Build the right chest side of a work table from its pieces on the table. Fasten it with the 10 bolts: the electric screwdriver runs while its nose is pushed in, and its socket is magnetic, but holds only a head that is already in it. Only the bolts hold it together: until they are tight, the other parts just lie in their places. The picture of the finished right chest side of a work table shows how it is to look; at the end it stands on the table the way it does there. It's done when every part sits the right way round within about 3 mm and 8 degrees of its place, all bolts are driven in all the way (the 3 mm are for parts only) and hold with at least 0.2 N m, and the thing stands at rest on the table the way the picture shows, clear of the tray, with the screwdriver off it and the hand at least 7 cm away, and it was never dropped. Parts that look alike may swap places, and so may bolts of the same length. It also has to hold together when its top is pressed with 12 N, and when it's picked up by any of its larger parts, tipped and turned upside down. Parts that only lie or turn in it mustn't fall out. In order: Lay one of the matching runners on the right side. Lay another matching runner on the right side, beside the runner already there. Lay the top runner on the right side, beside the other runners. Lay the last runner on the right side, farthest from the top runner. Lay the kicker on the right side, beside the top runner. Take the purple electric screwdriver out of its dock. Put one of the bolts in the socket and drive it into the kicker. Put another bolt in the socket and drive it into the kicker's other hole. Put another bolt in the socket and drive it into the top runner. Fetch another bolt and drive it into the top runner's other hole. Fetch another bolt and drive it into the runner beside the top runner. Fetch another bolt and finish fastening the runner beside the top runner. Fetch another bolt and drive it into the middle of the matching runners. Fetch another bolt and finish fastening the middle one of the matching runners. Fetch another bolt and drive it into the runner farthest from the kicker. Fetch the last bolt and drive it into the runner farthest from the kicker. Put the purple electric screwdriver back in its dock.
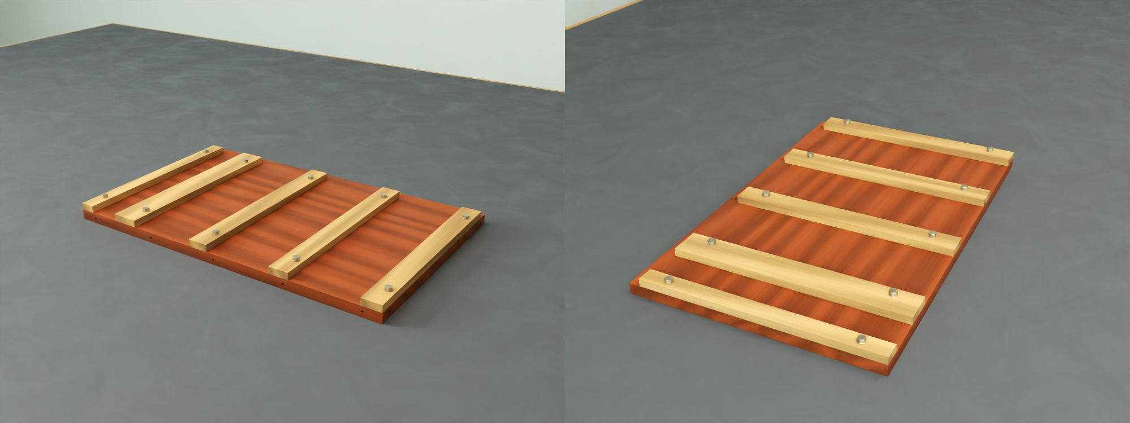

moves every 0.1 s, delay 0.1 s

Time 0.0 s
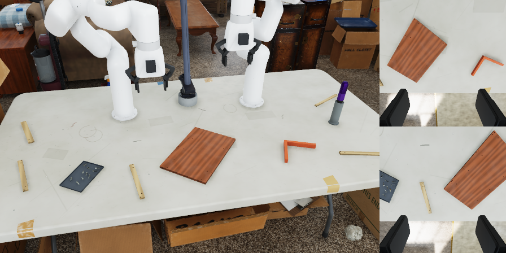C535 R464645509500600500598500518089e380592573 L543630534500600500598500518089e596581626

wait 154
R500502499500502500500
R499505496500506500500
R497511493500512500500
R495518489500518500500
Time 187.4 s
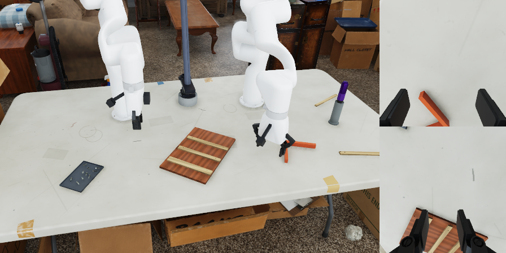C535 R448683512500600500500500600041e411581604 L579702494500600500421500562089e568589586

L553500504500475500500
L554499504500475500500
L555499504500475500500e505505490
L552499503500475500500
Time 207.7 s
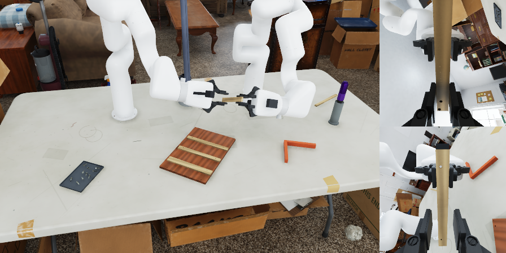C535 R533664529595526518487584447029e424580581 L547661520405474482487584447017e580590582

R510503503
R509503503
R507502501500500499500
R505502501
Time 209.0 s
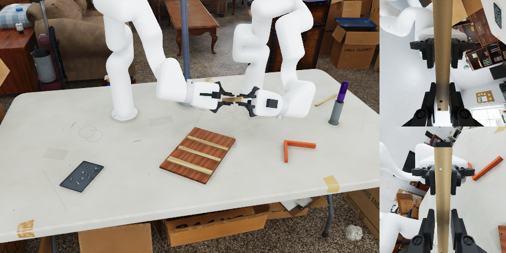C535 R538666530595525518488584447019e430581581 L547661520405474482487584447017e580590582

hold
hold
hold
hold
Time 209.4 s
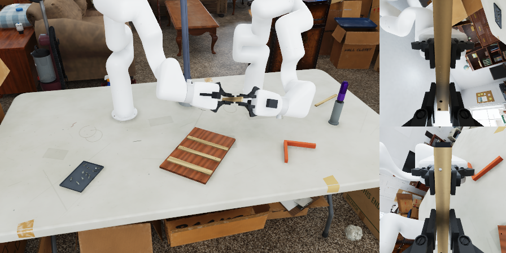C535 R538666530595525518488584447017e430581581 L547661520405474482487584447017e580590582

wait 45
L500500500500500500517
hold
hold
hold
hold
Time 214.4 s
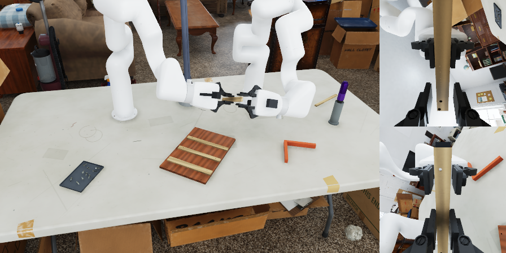C535 R538666530595525518488584447017e430581581 L547661520405474482487584447034e580590582

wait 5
R498500500 L501500501
R492500499499500502500 L508502502
R487503499497500505500 L517505504499500498540
R486512502494499513500 L529509508497499494540
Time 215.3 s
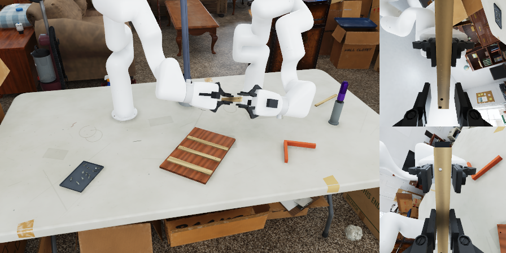C535 R537666530595527518487583446017e429581581 L548661521405474483487584447034e580591582

R488523508491497520500 L538511514495499490540e508500501
R491529510488496525500 L544513521492498485540
R492533512487495529500 L545514527490499481539
R493534512487494530500 L545514529489500480500
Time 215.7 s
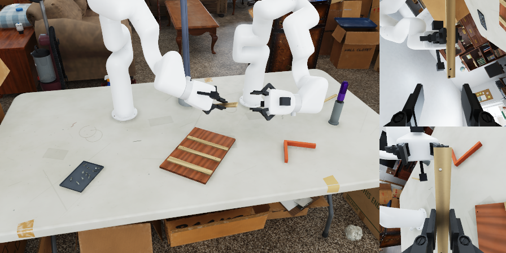C535 R531675533584552516469570436017e424580583 L563666527403487482500580440059e584590583

R494533511487494529500 L543513530489501480500
R495533511488493529500 L544513533489502479500
R496532510489492529500 L543514534490503479500
R496533510490491530500 L542514534490504479500
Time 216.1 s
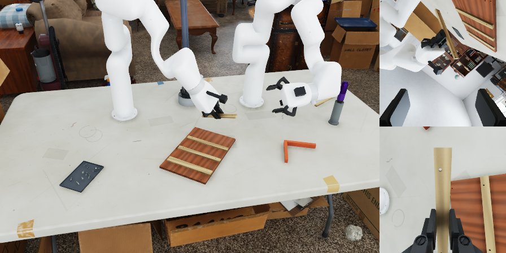C535 R528689537552585510451539422017e430581584 L583672540403513481522566428089e589586592

R495532508491491530500e538510509 L543514534490505479500
R494529505493493526500 L542513533490506479500
R495526501495495521500 L542513532491506479500
R498522501497496512500 L543512532491507479500
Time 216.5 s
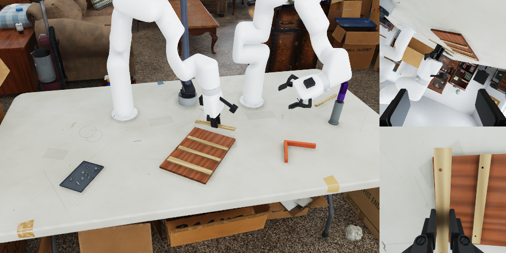C535 R526703541511599502451508413017e446585587 L601678554409538483535545418089e591582603

R500518501499498504500 L542512533492509479500
R500512499 L543511535492509479500
R500508500 L541511535493510479500
R500504500500500500500 L543512536493510479500
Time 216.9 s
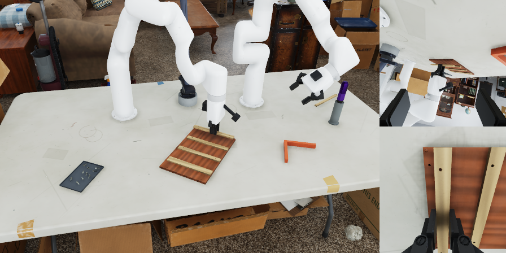C535 R525711541500600500454500411017e454589588 L619683569423562485535523409089e592581615

L543512535494511479500e499500528
L542512533495512480500
L541513532496512480500
L542513533497513480500e498502519
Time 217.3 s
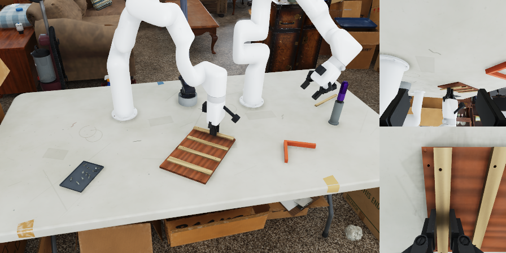C535 R525712541500600500454500411017e455590588 L638688584442581489524504403089e591581626

L543513534497513480500
L543513533498514480500
L543513533499514481500
L544512533500514481500
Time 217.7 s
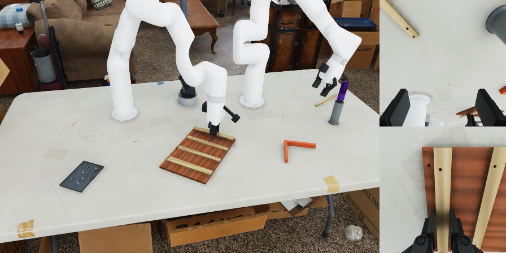C535 R525712541500600500454500411017e455590588 L659695600468595494502494400089e591581630

L543510532501513481500
L538510528501512483500
L532509523501511486500
L525507518502508489500
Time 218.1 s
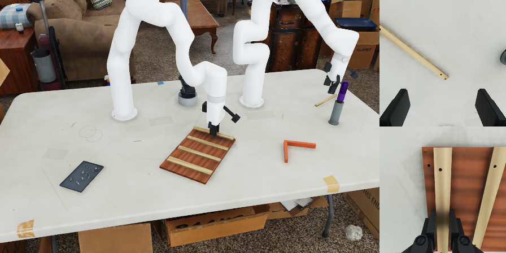C535 R525712541500600500454500411017e455590588 L676699614491600498481497402089e593581622

L517505511502504493500
L509504505501502496500
hold
hold
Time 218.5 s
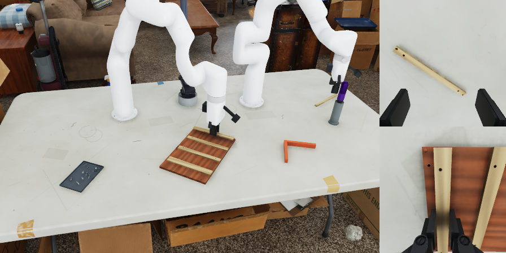C535 R525712541500600500454500411017e455590588 L682700618500600500475500403089e594581613

R500500500 L500500498
hold
hold
hold
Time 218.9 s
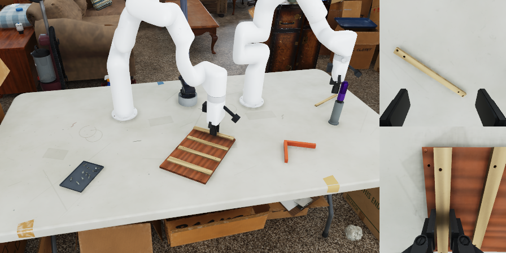C535 R526712541500600500454500411017e455590588 L682700618500600500475500403089e594581613

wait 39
R501500501
R502501503
R502502504
R502503504
R502502504
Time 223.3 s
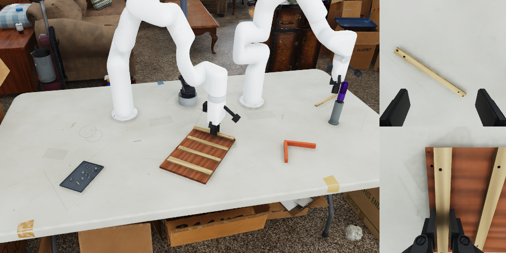C535 R526712542500600500454500411017e455590588 L682700618500600500475500403089e594581613

R503502505
R503501504
R502502503
hold
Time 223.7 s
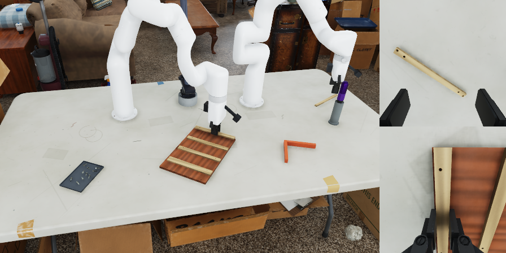C535 R527713543500600500454500411017e456590589 L682700618500600500475500403089e594581613

R500502501
R500502500
R500503500
hold
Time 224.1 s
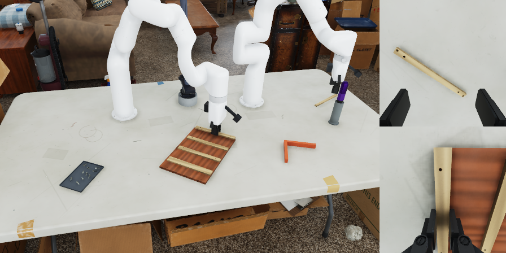C535 R528714544500600500454500411017e457591589 L682700618500600500475500403089e594581613

R500501500
R500502500
R500503500
R500503500
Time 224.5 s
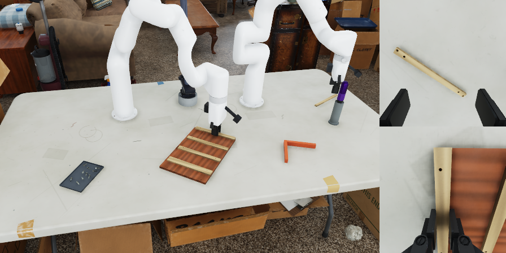C535 R528715544500600500454500411017e457591589 L682700618500600500475500403089e594581613

R500503501
R500504501
R500500500
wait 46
R500500501500500500515
R500500501500500499514
hold
R499500500500500500500
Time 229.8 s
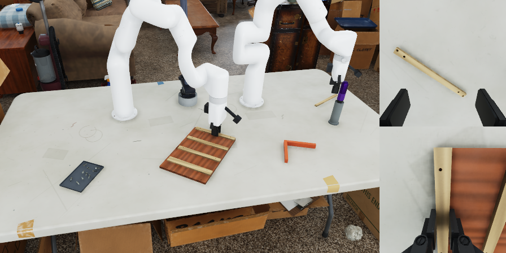C535 R528715544500600500454500411020e457591589 L682700618500600500475500403089e594581613

hold
R500500500
hold
hold
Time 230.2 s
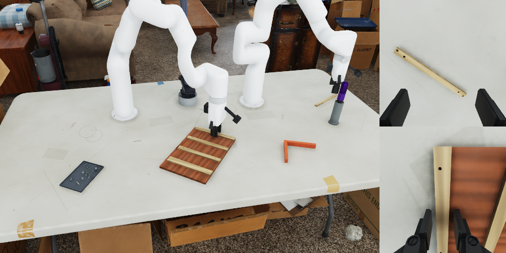C535 R528715544500600500454500411031e457591589 L682700618500600500475500403089e594581613

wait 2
R500499499
R500493499
R499485499
R492476496
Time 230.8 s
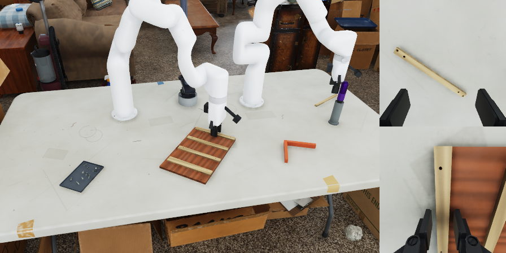C535 R528713544500600500453500411031e455590589 L682700618500600500475500403089e594581613

R483472492
R473471483
R465476480
R459479476
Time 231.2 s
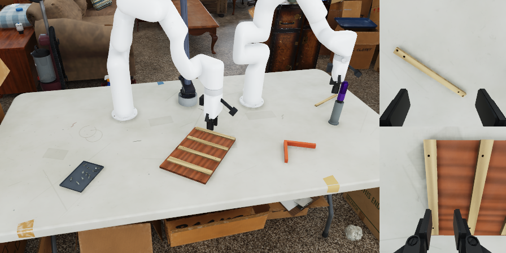C535 R519701539500600500454500411031e441583586 L682700618500600500475500403089e594581613

R458481477
R456483477
R455484476
R454484476
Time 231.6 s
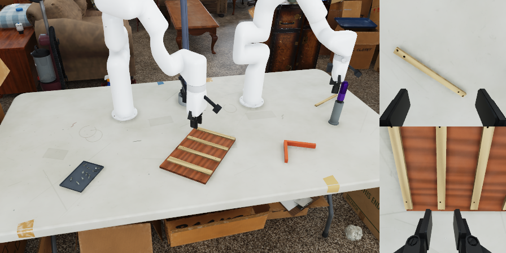C535 R500693529501600500454500411031e422580582 L682700618500600500475500403089e594581613

R456486478e460501496
R462488481
R470491486
R480494489
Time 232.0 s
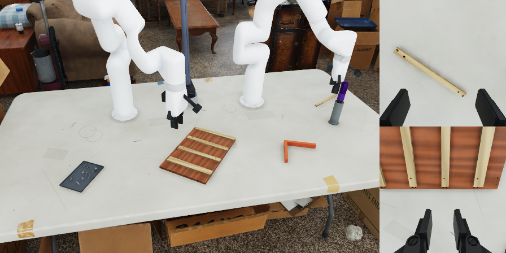C535 R484688521501600500454500411031e409581582 L682700618500600500475500403089e594581613

R487497492
R495499497
R498499498
hold
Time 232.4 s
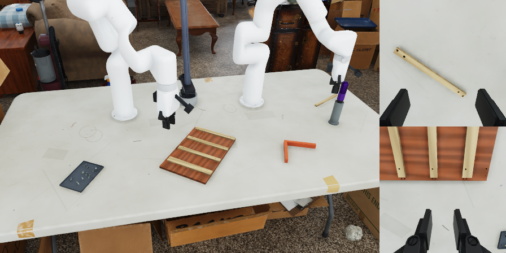C535 R477686518500600500454500411031e405581582 L682700618500600500475500403089e594581614

hold
hold
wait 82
L499500500500499500460
L497501499500496500460
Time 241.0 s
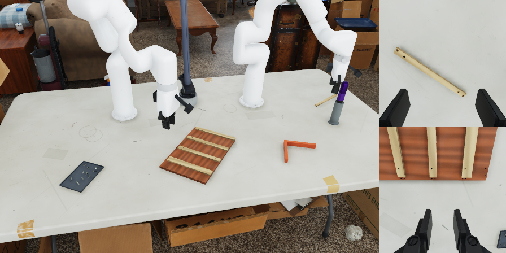C535 R477686518500600500454500411031e405581582 L682700618500600500475500403089e594581613

L495502499500492500460e497498516
L490505497500486500460
L487507498500480500460
L484509497500475500461
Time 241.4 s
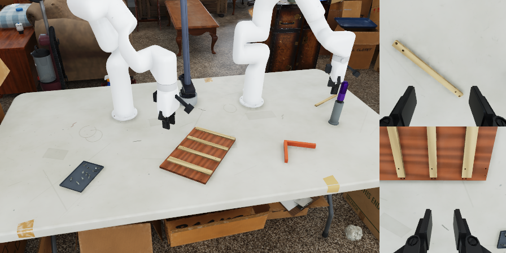C535 R477686518500600500454500411031e405581582 L680701617500600500488500401069e593581622

L484510496500472500500
L484513496500471500500
L485515496500471500500
L488516497500473500500
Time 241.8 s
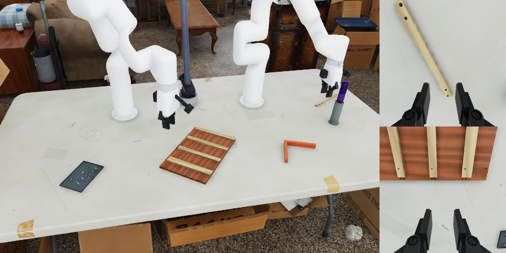C535 R477686518500600500454500411031e405581582 L672707615500600500533500406030e591581627

L492516498499477500500
L495516498500485500500
L497515500500491500500
L499512499
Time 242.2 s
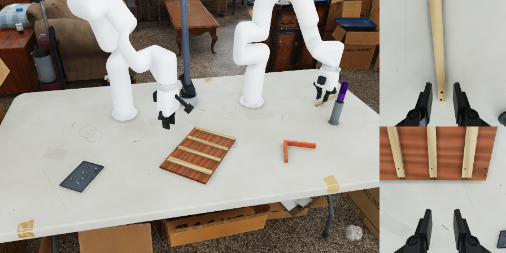C535 R477686518500600500454500411031e405581582 L669714615500600500559500420030e595581613

L500509501
L500506500
L500504501500500500470
hold
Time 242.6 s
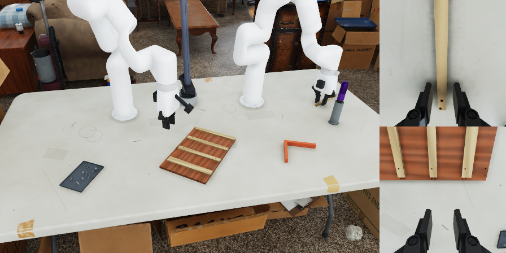C535 R477686518500600500454500411031e405581582 L669717615500600500561500421030e597582608

hold
hold
hold
hold
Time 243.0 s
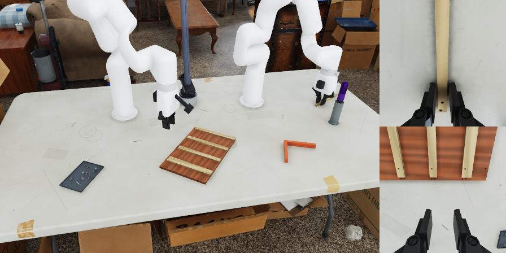C535 R477686518500600500454500411031e405581582 L669718615500600500561500421013e597583608

hold
hold
hold
hold
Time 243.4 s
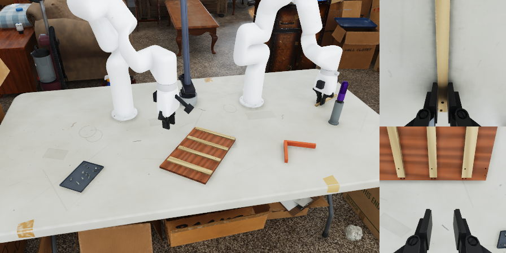C535 R477686518500600500454500411031e405581582 L669718615500600500561500421012e597583608

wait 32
R500500500500500500504
R503499500501501499500 L500495500
R507497500503503496500 L500487500
R512495501506505493500 L496482497498498502500
R516493501507506491500 L490480493497495505500e483497563
